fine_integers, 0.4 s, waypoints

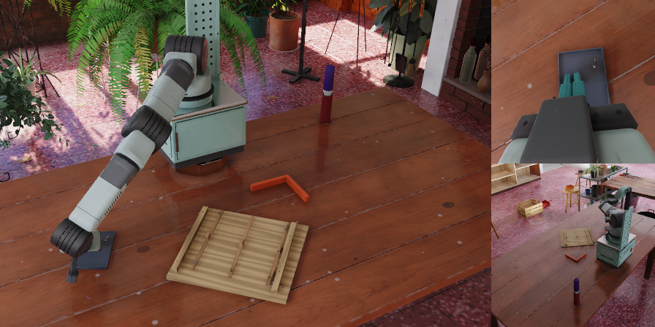R 275 -456 22, -67 27 -69, 38 93 0, 6. Camera 1553 -698 1068, -73 42 -54, 48 88 2
27540,-45645,2170,-4501,-22984,-1883,575

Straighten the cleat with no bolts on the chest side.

27536,-45642,2120,-4493,-22997,-1893,2075
